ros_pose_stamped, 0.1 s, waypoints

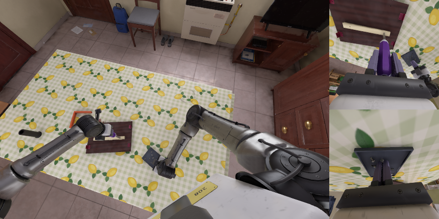R 195 38 21, 31 22 -92, -58 81 0, 2. L 461 196 217, 0 -1 -100, -43 -90 1, 29. Base. Camera 209 -27 876, 32 -17 -93, -48 -88 0
right_pose: {position: {x: 0.1949, y: 0.0382, z: 0.0213}, orientation: {x: -0.298, y: 0.935, z: 0.060, w: 0.184}}
right_gripper: {position: 0.0016}
left_pose: {position: {x: 0.4613, y: 0.1958, z: 0.2166}, orientation: {x: 0.976, y: -0.219, z: 0.001, w: 0.003}}
left_gripper: {position: 0.0287}
base: {forward: 0.0000, left: 0.0000, turn_left: 0.000}

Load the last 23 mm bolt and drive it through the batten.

right_pose: {position: {x: 0.1947, y: 0.0385, z: 0.0212}, orientation: {x: -0.295, y: 0.936, z: 0.057, w: 0.182}}
right_gripper: {position: 0.0002}
left_pose: {position: {x: 0.4602, y: 0.1963, z: 0.2147}, orientation: {x: 0.976, y: -0.220, z: 0.004, w: 0.003}}
left_gripper: {position: 0.0000}
base: {forward: 0.0005, left: 0.0004, turn_left: 0.000}
